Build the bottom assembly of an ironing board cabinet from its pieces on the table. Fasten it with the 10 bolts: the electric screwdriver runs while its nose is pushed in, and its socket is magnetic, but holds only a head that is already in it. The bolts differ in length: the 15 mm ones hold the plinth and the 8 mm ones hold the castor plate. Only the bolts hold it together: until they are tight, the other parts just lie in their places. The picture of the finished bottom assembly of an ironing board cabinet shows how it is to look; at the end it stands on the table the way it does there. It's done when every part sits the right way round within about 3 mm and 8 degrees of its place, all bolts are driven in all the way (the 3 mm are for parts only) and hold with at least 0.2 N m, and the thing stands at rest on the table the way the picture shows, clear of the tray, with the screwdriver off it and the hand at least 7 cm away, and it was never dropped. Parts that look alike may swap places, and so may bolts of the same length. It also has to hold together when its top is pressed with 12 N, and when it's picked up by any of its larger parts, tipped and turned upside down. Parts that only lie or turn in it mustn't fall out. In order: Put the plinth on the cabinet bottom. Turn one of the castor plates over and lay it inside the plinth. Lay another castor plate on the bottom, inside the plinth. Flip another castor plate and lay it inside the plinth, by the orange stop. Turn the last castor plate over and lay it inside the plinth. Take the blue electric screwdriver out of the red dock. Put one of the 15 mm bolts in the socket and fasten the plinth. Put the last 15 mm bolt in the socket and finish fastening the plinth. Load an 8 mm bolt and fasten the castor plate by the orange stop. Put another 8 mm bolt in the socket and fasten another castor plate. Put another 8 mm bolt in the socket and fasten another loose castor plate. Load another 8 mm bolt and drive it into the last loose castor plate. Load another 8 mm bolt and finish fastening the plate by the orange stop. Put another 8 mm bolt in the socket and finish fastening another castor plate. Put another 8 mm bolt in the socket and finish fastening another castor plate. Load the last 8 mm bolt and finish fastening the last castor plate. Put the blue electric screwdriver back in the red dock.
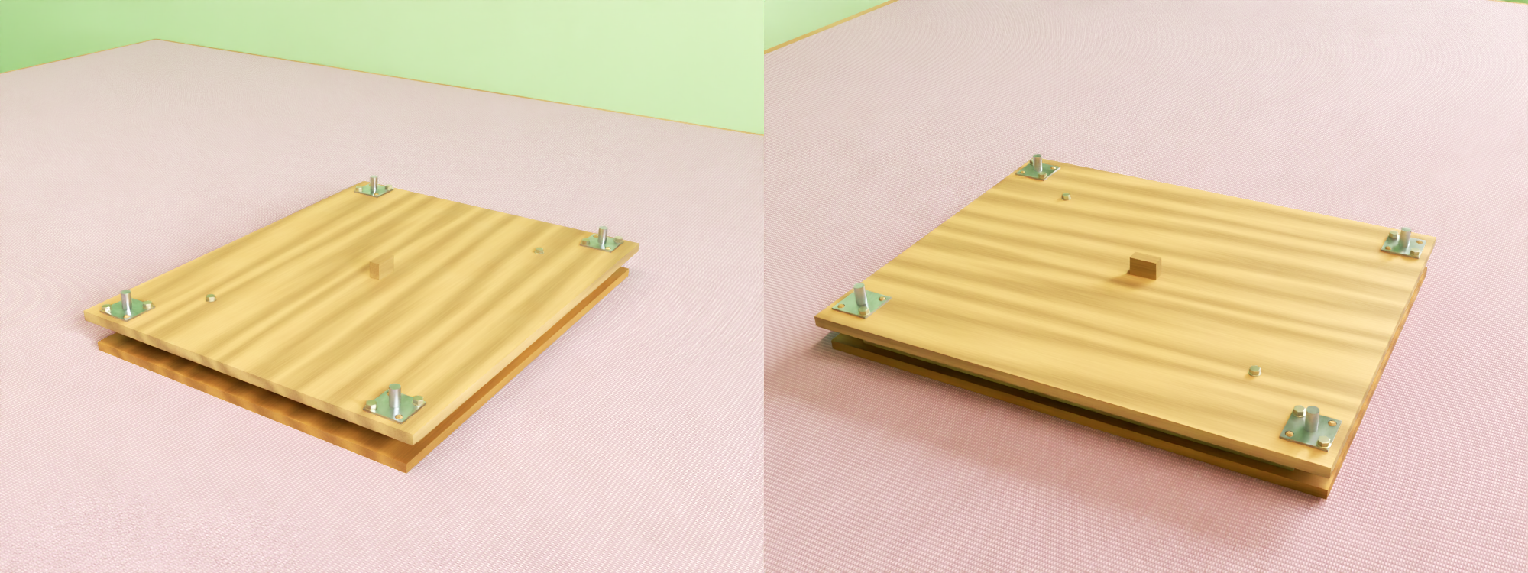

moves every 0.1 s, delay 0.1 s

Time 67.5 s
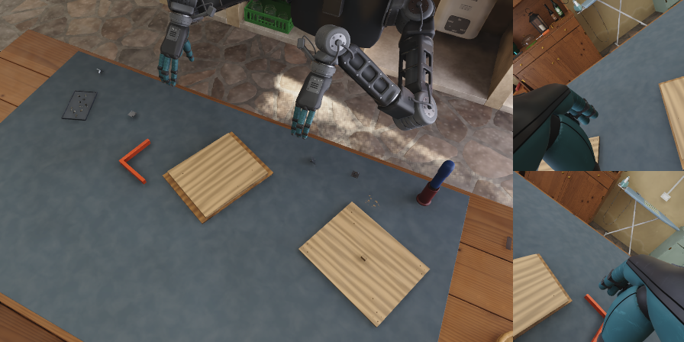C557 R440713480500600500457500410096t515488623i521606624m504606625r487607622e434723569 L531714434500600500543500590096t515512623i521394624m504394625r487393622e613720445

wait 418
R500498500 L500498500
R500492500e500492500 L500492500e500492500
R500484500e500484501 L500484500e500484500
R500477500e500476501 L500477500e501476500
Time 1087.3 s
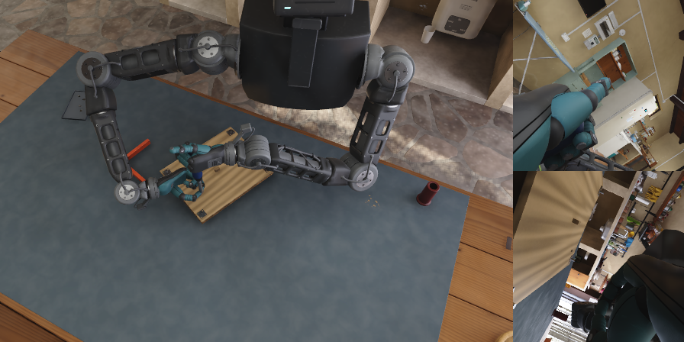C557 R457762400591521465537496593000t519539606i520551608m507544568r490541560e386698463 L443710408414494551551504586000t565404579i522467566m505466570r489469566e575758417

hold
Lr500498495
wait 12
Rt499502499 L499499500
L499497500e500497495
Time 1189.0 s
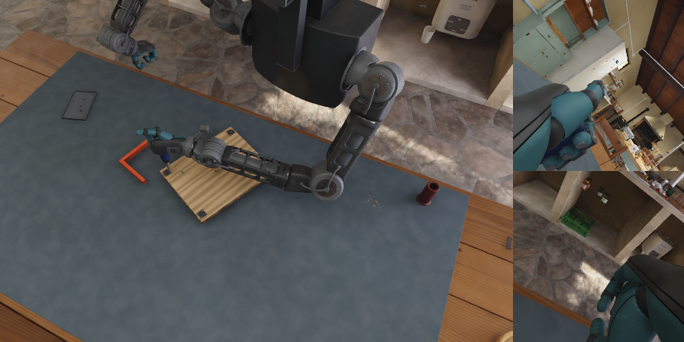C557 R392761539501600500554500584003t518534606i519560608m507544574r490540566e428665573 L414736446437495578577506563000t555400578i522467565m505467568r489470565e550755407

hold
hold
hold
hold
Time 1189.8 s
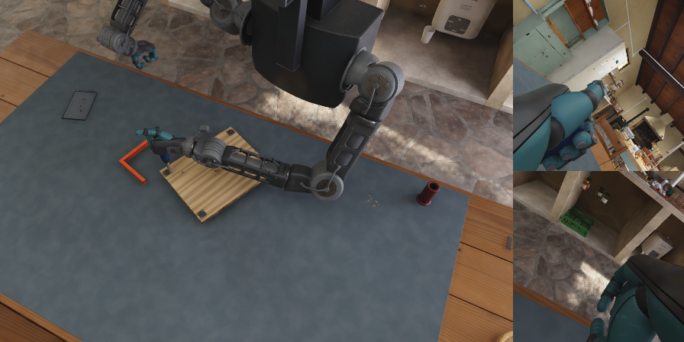C557 R392761539501600500554500584003t518534606i519560608m507544574r490540566e428665573 L414736446437495578577506563000t555400578i522467565m505467568r489470565e550755407

hold
hold
hold
hold
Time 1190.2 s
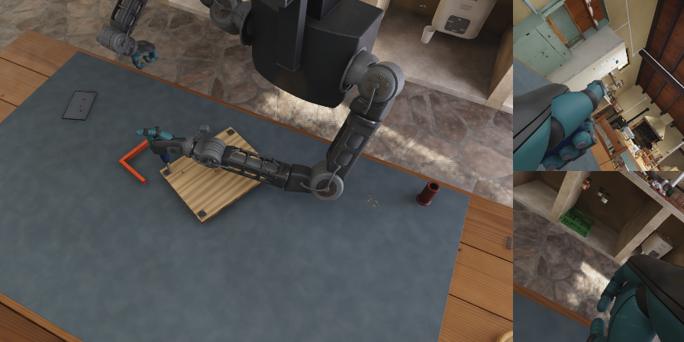C557 R392761539501600500554500584003t518534606i519560608m507544574r490540566e428665573 L414736446437495578577506563000t555400578i522467565m505467568r489470565e550755407

hold
hold
hold
hold
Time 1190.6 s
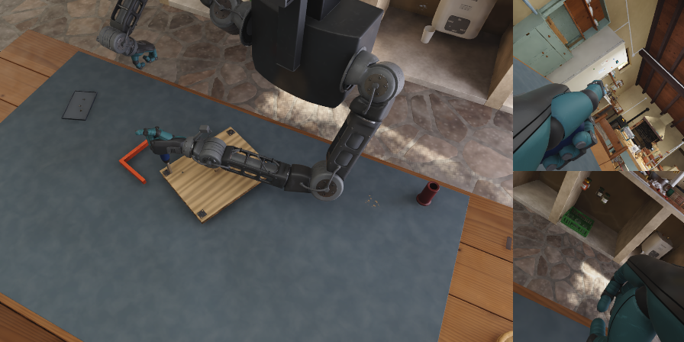C557 R392761539501600500554500584003t518534606i519560608m507544574r490540566e428665573 L414736446437495578577506563000t555400578i522467565m505467568r489470565e550755407

hold
hold
hold
hold
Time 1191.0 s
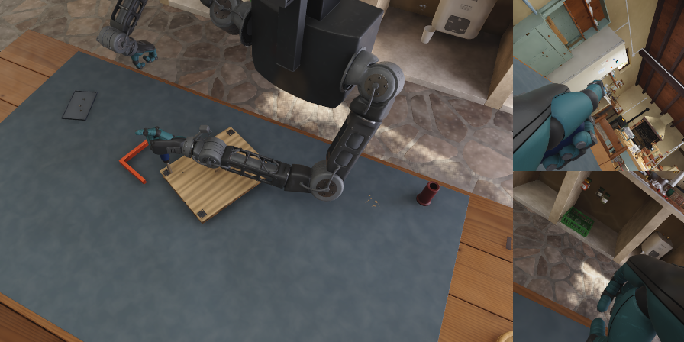C557 R392761539501600500554500584003t518534606i519560608m507544574r490540566e428665573 L414736446437495578577506563000t555400578i522467565m505467568r489470565e550755407

hold
hold
hold
hold
hold
hold
hold
hold
hold
hold
hold
hold
hold
hold
hold
L501507499
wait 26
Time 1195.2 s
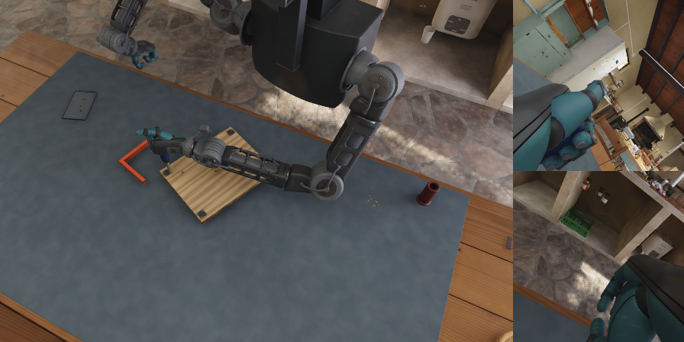C557 R392761539501600500554500584003t518534606i519560608m507544574r490540566e428665573 L414736446437495578577506563000t555400578i522467565m505467568r489470565e550755407

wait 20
L501506499
L501503499
L501499499
L501495500
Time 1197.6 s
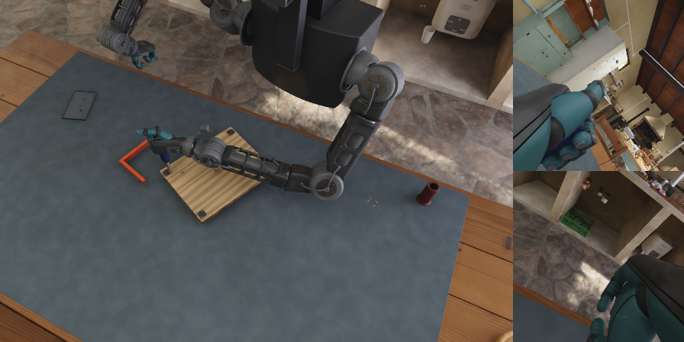C557 R392761539501600500554499584003t518534606i519560608m507544574r490540566e428665573 L414736446437495578577506563000t555400578i522467565m505467568r489470565e550755407

L501488500
L500478500
L499468500
L499466500
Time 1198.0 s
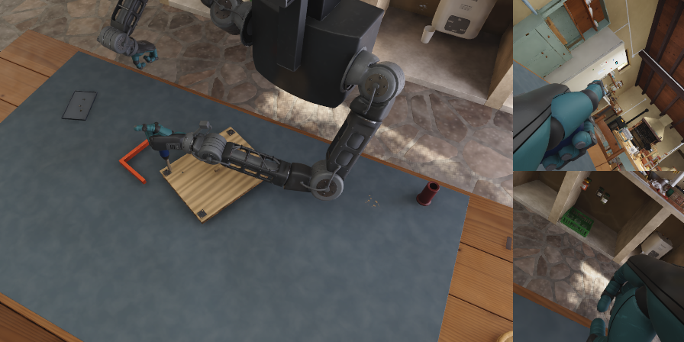C557 R393761539501600500554499584003t518534606i519560608m507544574r490540566e428665573 L414730446437494578577505563000t555400578i522467565m505467568r489470565e550755407

L500468500
L501477500
L500487500
L500494500
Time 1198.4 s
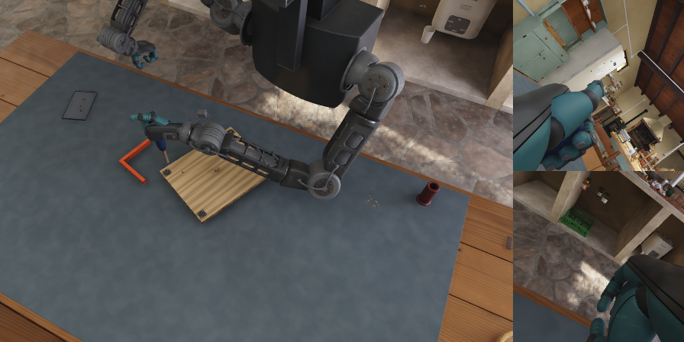C557 R392761539501600500554499584003t518534606i519560608m507544574r490540566e428665573 L414719446437494578577505563000t555400578i522467565m505467568r489470565e547753407

hold
hold
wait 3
B502500503
B507501513
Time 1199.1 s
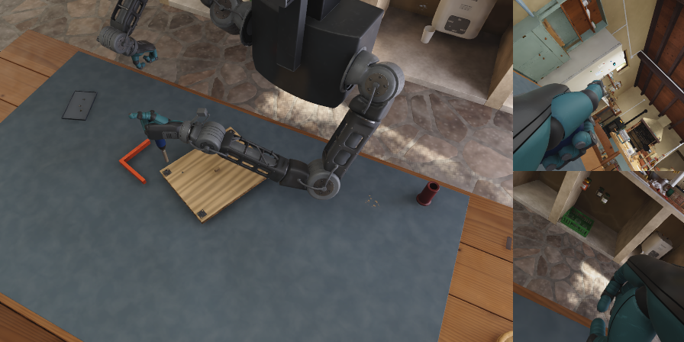C557 R392761539501600500554499584003t518534606i519560608m507544574r490540566e428665573 L414718446437494578577505563000t555400578i522467565m505467568r489470565e547753407

B515502530
B524504547
B531504560
B535503567
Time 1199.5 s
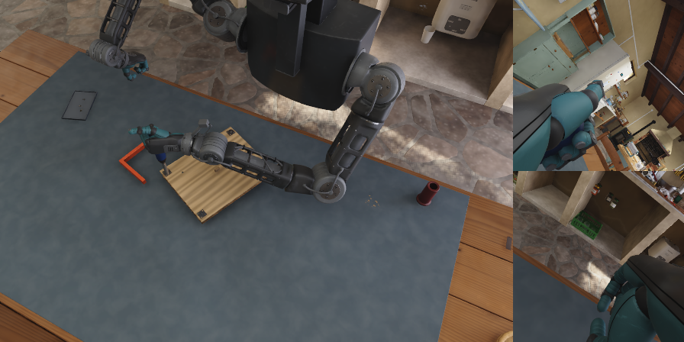C557 R385761519501600500545499589003t518534606i519560608m507544574r490540566e420665560 L415718428430494571571505570000t555400578i522467565m505467568r489470565e550753403

B536501569
B533500564
B528499554
B520498540
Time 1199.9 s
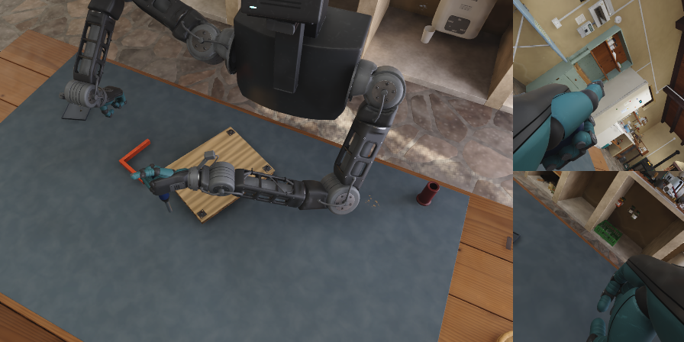C557 R373761476501600500528499596003t518534606i519560608m507544574r490540566e400665523 L421718393418494556556505583000t555400578i522467565m505467568r489470565e558753395

B511498523
hold
hold
hold
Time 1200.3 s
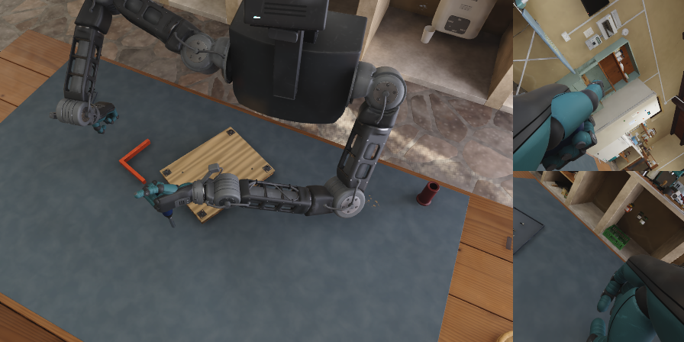C557 R371761464501600501522499598003t518534606i519560608m507544574r490540566e393665508 L423718384415494552551505586000t555400578i522467565m505467568r489470565e561753392

hold
hold
hold
hold
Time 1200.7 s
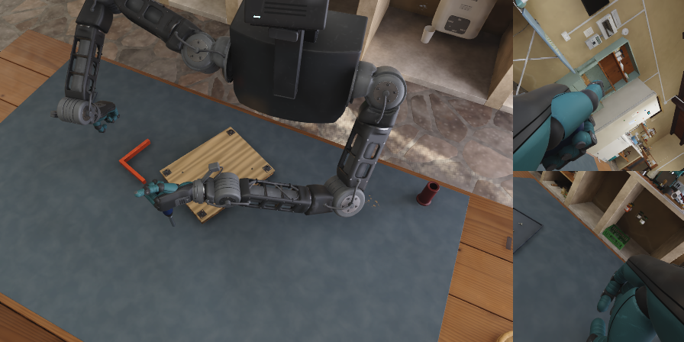C557 R371761464501600500522499598003t518534606i519560608m507544574r490540566e393665509 L423718384415494552551505586000t555400578i522467565m505467568r489470565e561753393

hold
hold
hold
hold
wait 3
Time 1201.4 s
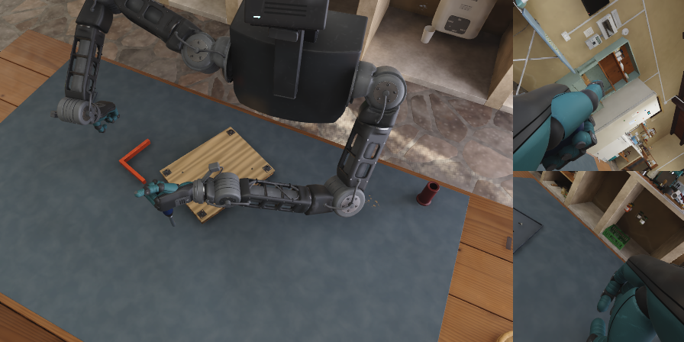C557 R371761464501600500522499598003t518534606i519560608m507544574r490540566e393665509 L423718384415494552551505586000t555400578i522467565m505467568r489470565e561753393

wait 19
R498501502 L502498502501501498500
R492505509500502499500 L508496506504504495500
R485509517501504498500 L515493512506508492500
R479514525501505496500 L522490518509512489500
R474518531502505496500 L527488523509516489500
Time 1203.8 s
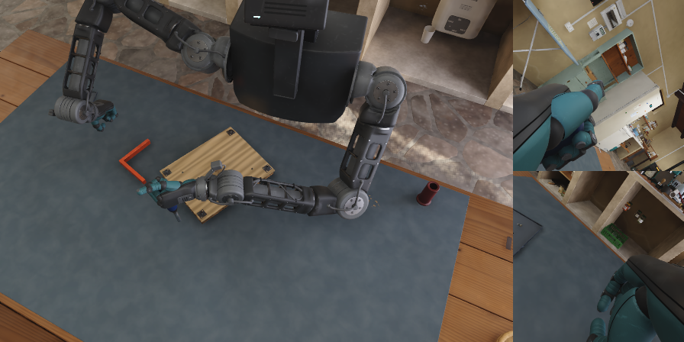C557 R368763468502600501525499597003t518534606i519560608m507544574r490540566e393665509 L426717387417496556556498583000t555400578i522467565m505467568r489470565e564752389

R471519535502506497500 L531488527508519492500
R471519536501506497500 L534488528504519498500
R471519537501505498500 L535488529499517504500e533469470
R472520537501505499500 L534488528496514509500
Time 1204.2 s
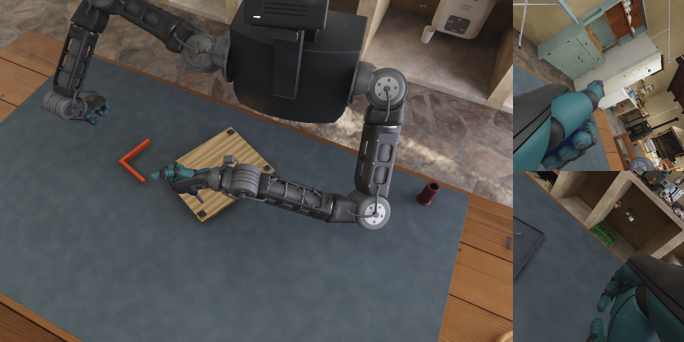C557 R357771482508600502533495594003t518534606i519560608m507544574r490540566e392667507 L439712398432496574573483566000t555400578i522467565m505467568r489470565e575742375

R471518537500504500500e495512496 L529489524493510512500
R471517538500503500500 L523491518493507511500
R471516539500503502500 L515493513494504508500
R472516538500502503500 L509495508496502505500
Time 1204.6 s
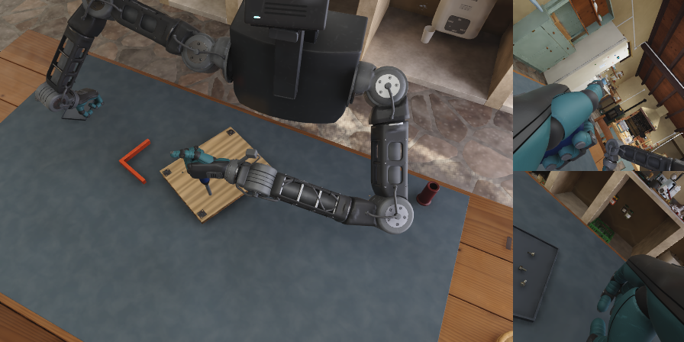C557 R345779497510599502539494592003t518534606i519560608m507544574r490540566e389671505 L452708409445493583583499555000t555400578i522467565m505467568r489470565e586734369

R473516537500501503500 L504498504497501503500
R474515536500501504500 L501499501
R477512533501500505500
R481509527501499504500
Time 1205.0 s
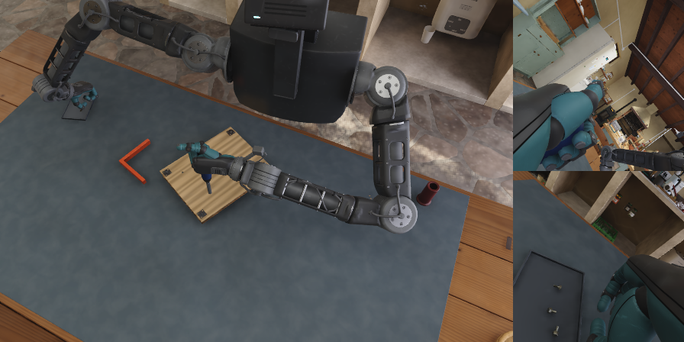C557 R334785513506600501541496591003t518534606i519560608m507544574r490540566e387677501 L455707411447494584584505554000t555400578i522467565m505467568r489470565e587734369

R487506519501499503500
R492504511
hold
R499500501
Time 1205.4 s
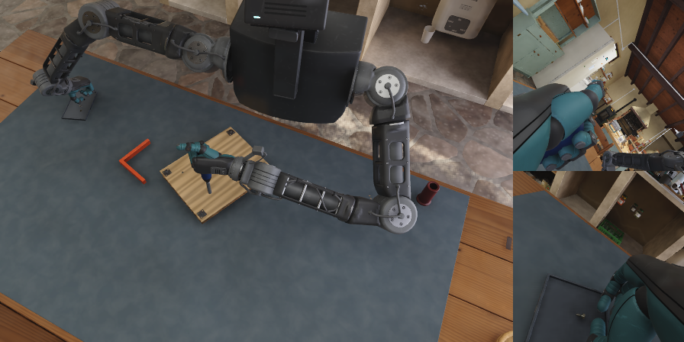C557 R328788522502600502541497591003t518534606i519560608m507544574r490540566e385681498 L455707411447494584584505553000t555400578i522467565m505467568r489470565e587734369

hold
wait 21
R499501501
R496505503501502500500
R493508504501504500500
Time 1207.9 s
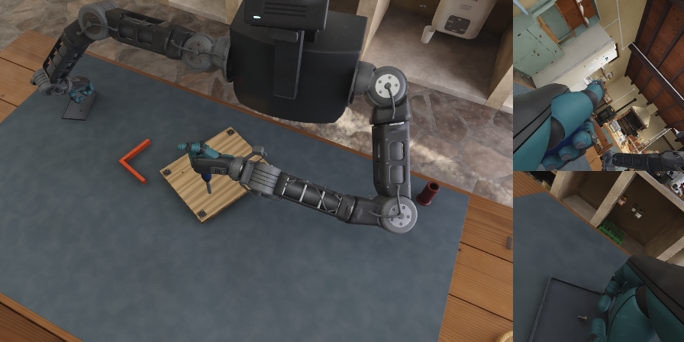C557 R327789522502600503541497591003t518534606i519560608m507544574r490540566e385681498 L455707411447494584584505554000t555400578i522467565m505467568r489470565e587734369

R493509502500504500500
R495508501500503501500
R497507501
R499506501
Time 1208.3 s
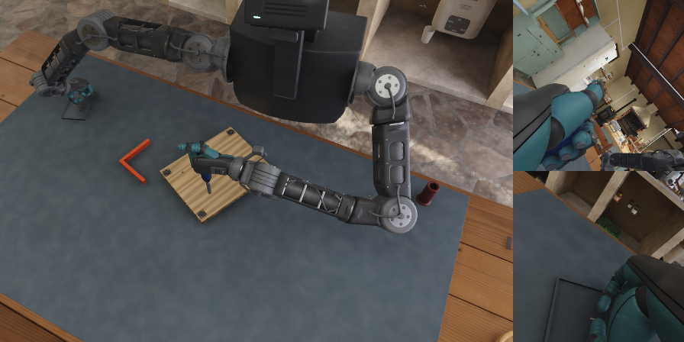C557 R325792523502600503545496589003t518534606i519560608m507544574r490540566e383687494 L455707411447494584584505554000t555400578i522467565m505467568r489470565e587734369

hold
hold
hold
hold
hold
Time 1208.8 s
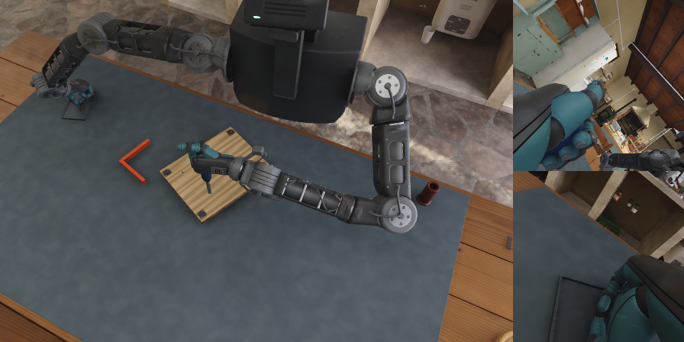C557 R325793524501600503546496589003t518534606i519560608m507544574r490540566e383689492 L455707411447494584584505554000t555400578i522467565m505467568r489470565e587734369

hold
hold
R500501499
hold
R500501500
R500501500
hold
R500501500i499500500
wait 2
Rt500500501
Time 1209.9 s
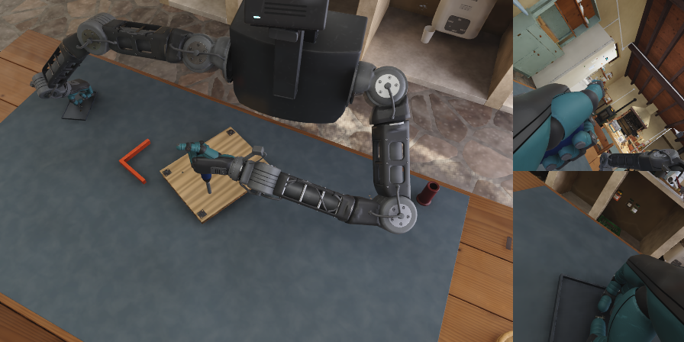C557 R325794524501600503546496589003t518534606i518560608m507544574r490540566e383689492 L455707411447494584584505554000t555400578i522467565m505467568r489470565e587734369

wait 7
Rt500504500i501495500
hold
Ri501495500
R500500500t500502500i500495500
hold
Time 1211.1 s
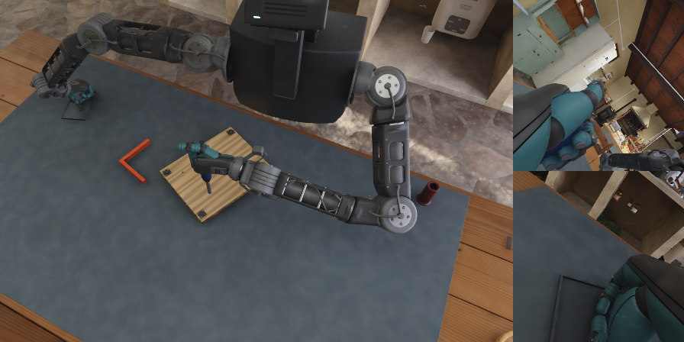C557 R325794524501600503546496589000t518538606i519555608m507544574r490540566e383689492 L455707411447494584584505554000t555400578i522467565m505467568r489470565e587734369

R500501499t500498500
Rt500500499i500498499m499500499r500500499
R500501499t500502499i500497499m500500497r500500497
hold
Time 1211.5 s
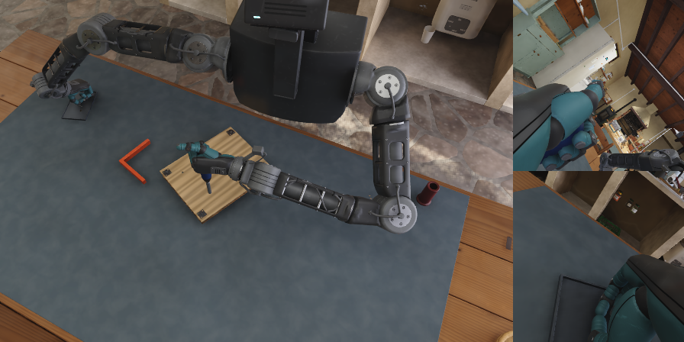C557 R325794524501600504546496589000t518538606i519552607m506544574r490540566e383689492 L455707411447494584584505553000t555400578i522467565m505467568r489470565e587734369

Rm500500497r500500497
Rm500500497r500500497
Rm500500497
Rm500500497r500501498
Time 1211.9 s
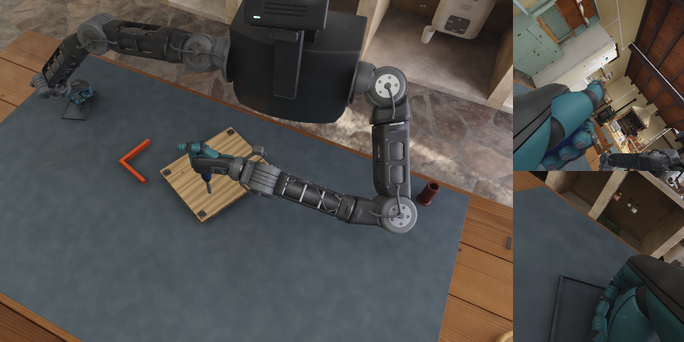C557 R325794524501600504546496589000t517538606i519551608m507544570r490540562e383689492 L455707411447494584584505554000t555400578i522467565m505467568r489470565e587734369

hold
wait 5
R500500500
R500498499
R499495499
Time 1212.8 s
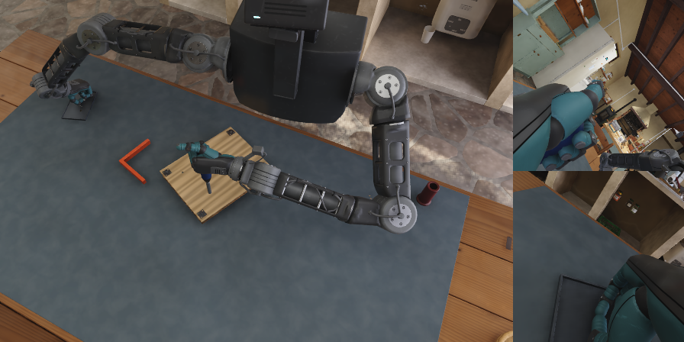C557 R325794524501600504546496589000t517538606i519551608m507544567r490541560e383689492 L455707411447494584584505554000t555400578i522467565m505467568r489470565e587734369

R499492500i501497498
R500490501
R500488501
R500488500
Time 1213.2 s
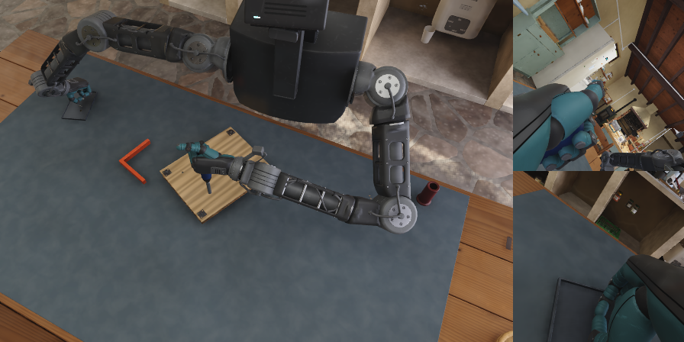C557 R324791523501600503546496589000t517538606i520551608m507544567r490541560e383687494 L455707411447494584584505554000t555400578i522467565m505467568r489470565e587734369

R500493499
hold
Rt501503499
R500500500
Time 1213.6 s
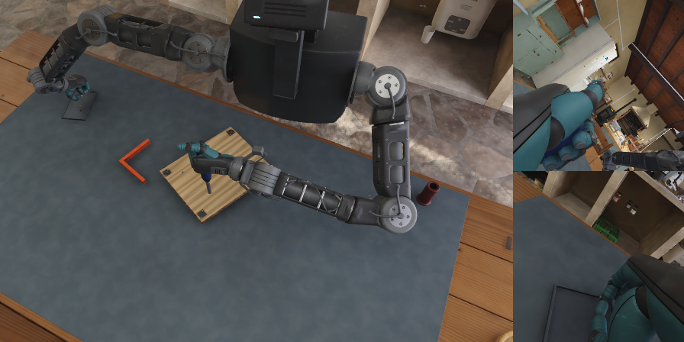C557 R324788523501600503546496589000t517538606i520551608m507544567r490541560e384684496 L455707411447494584584505554000t555400578i522467565m505467568r489470565e587734369

hold
hold
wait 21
R501500499
R506499494499501497500
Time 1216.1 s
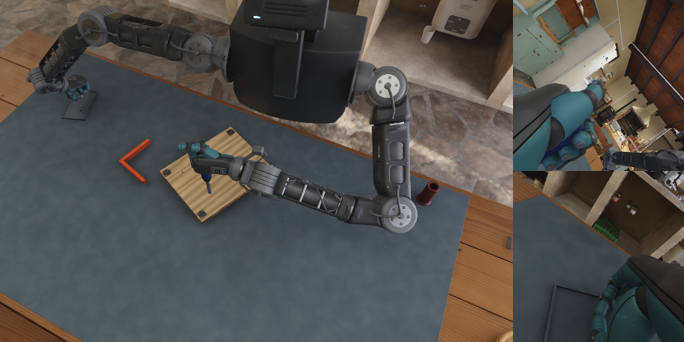C557 R324788523501600503546496589000t518538606i520551608m507544567r490541560e384684496 L455707411447494584584505554000t555400578i522467565m505467568r489470565e587734369

R512499487497502494500
R520498477495503491500
R527498469493504489500
R531498465493504487500i500498499
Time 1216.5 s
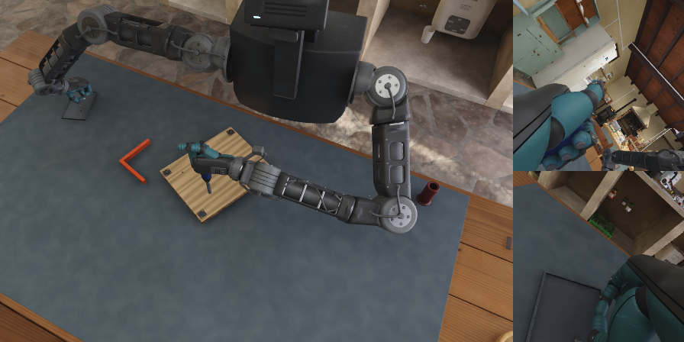C557 R330787518509600499547496588000t518538606i520551608m507544567r490541560e384683496 L455707411447494584584505554000t555400578i522467565m505467568r489470565e587734369

R533498464493504486500
R535497463492503486500
R535497462492502486500
R535498462493502486500
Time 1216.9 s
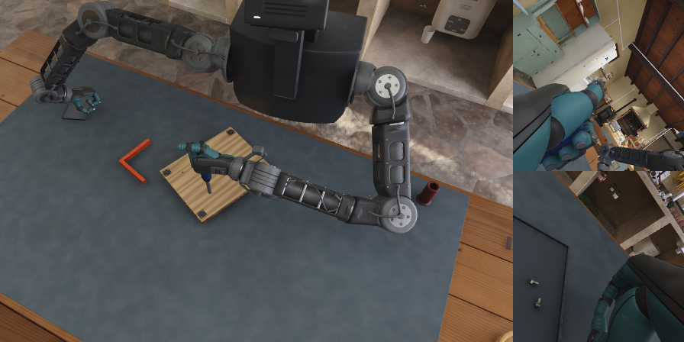C557 R344786503527596488551496586000t518538606i519551608m507544567r490541560e385680498 L455707411447494584584505554000t555400578i522467565m505467568r489470565e587734369

R534498461494502487500e501502502
R534498462494501488500
R534499463493500488500
R534500464494500488500
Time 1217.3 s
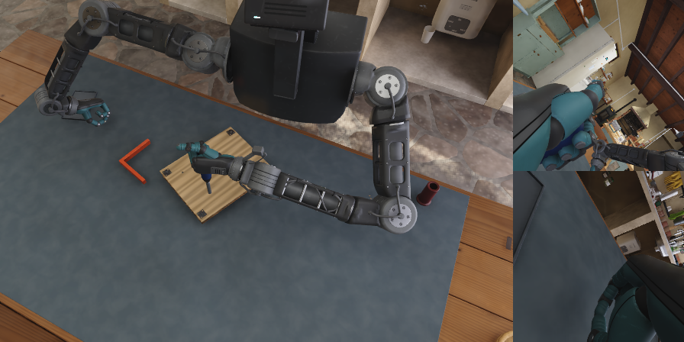C557 R359785486543588479552495585000t518538606i519551608m507544567r490541560e385680499 L455707411447494584584505553000t555400578i522467565m505467568r489470565e587734369

R534500462494499488500
R535499462495499488500
R536499462495499488500
R536498463495498489500
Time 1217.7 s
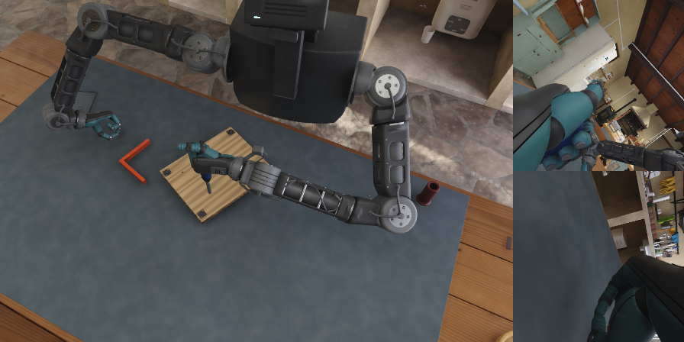C557 R374784471557578473550493586000t518538606i519551608m507544567r490541560e384682497 L455707411447494584584505553000t555400578i522467565m505467568r489470565e587734369

R536498464495498490500
R536498465496498490500
R536498464496498490500
R536496463496497490500
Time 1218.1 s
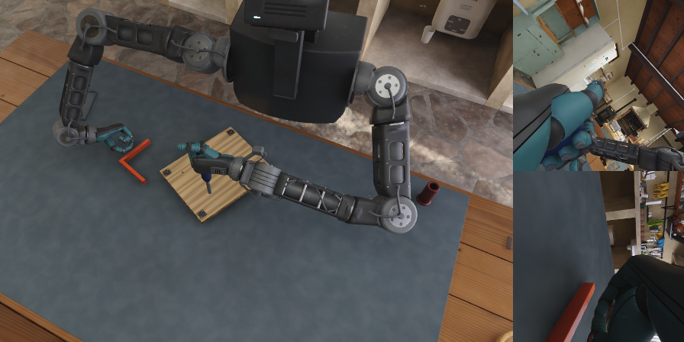C557 R389783455569566470547492588000t518538606i519551608m507544567r490541560e383685493 L455707411447494584584505553000t555400578i522467565m505467568r489470565e587734369

R536494463495497490500
R536494463496497491500
R535494465496497491500
R536493465496497491500
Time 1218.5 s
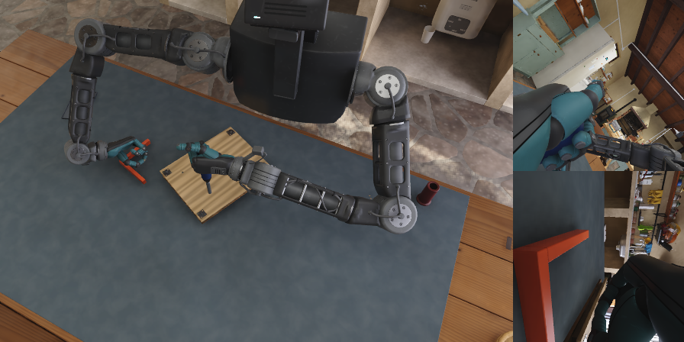C557 R404780440578555470541491591000t518538606i519551608m507544567r490541560e382690487 L455707411447494584584505554000t555400578i522467565m505467568r489470565e587734369

R537492466496497492500
R537491466496497492500
R536490466496497492500
R536489466496497492500e499512476
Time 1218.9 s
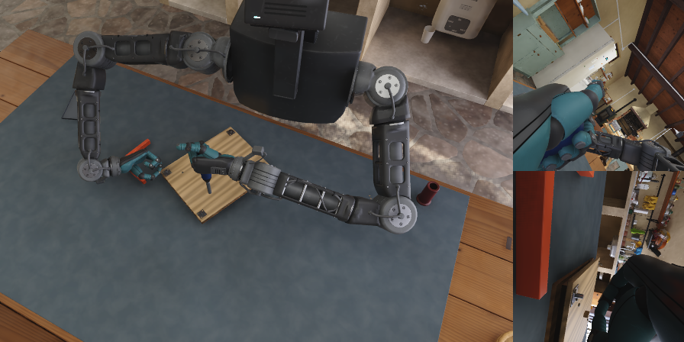C557 R420777426585543471536491593000t518539606i519551608m507544567r490541560e381695480 L455707411447494584584505553000t555400578i522467565m505467568r489470565e587734369

R538488465496497493500
R538487465497497493500i500497498
R539488466497498493500
R538489467496498493500
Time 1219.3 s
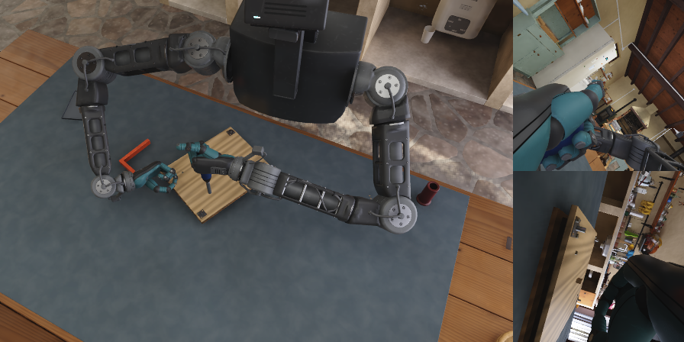C557 R436771411591533474530492595000t518539606i519551608m507544567r490541560e380701469 L455707411447494584584505553000t555400578i522467565m505467568r489470565e587734369

R537490468496499494500
R534489470496499495500
R531487475497499496500e504506478
R525487485497500497500
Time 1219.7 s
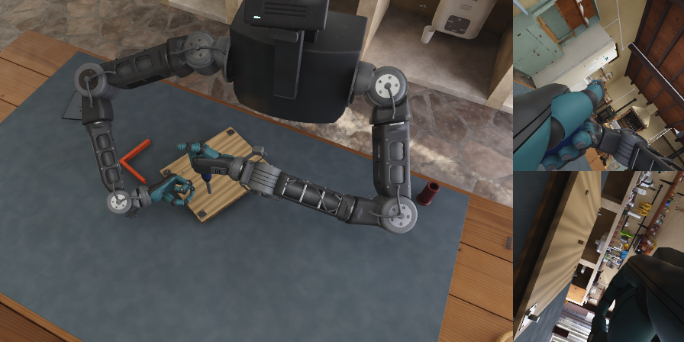C557 R451766398594523474527495596000t518539606i519551608m507544567r490541560e382707458 L455707411447494584584505553000t555400578i522467565m505467568r489470565e587734369

R518489495
R513492502
R509494504
R505496503
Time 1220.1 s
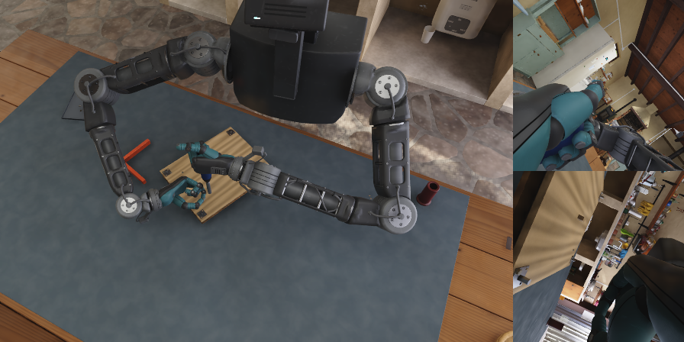C557 R460762394594520474527497596000t518539606i519551608m507544567r490541560e383707455 L455707411447494584584505553000t555400578i522467565m505467568r489470565e587734369

hold
R500500500
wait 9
Rt500502499
hold
hold
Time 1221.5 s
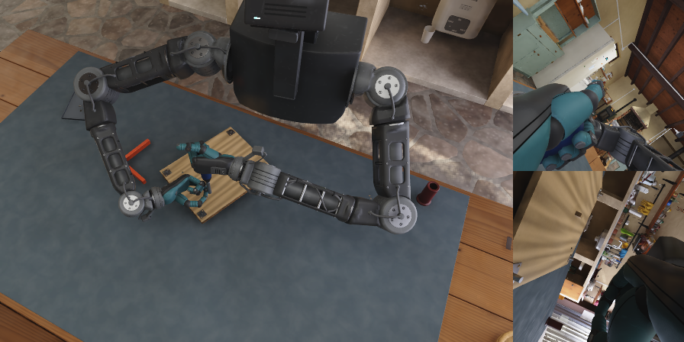C557 R461761395594520474527497596000t518538606i519551608m507544567r490541560e383707456 L455707411447494584584505554000t555400578i522467565m505467568r489470565e587734369

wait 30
L499500499
L496499496
L493498493
L492499492
L494500494
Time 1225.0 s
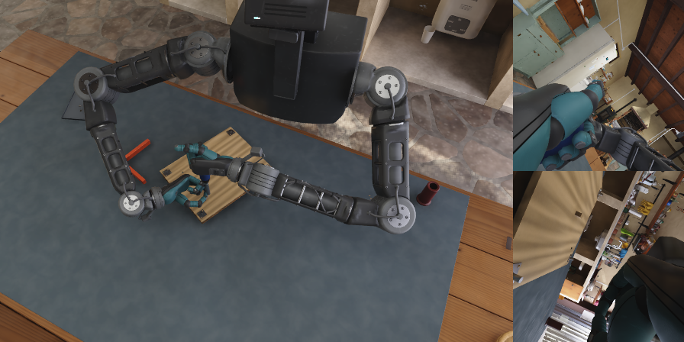C557 R461761395594520474527497596000t518538606i519551608m507544567r490541560e383707456 L453707410447494584584505554000t555400578i522467565m505467568r489470565e586735369

L496501497
L499500499
Rt499502499
hold
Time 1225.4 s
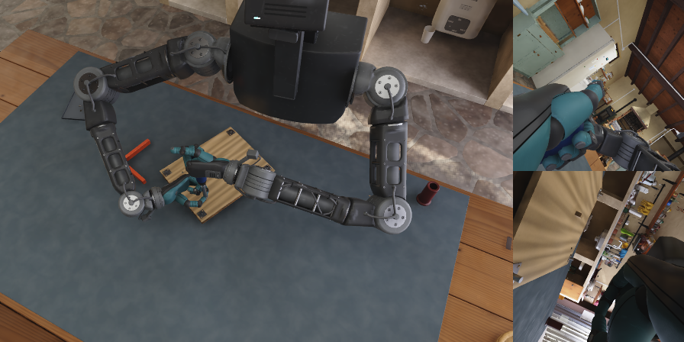C557 R461761395594520474527497596000t518538606i519551608m507544567r490541560e383707456 L451707408447494585584505553000t555400578i522467565m505467568r489470565e584736370

hold
hold
hold
Rt500502499
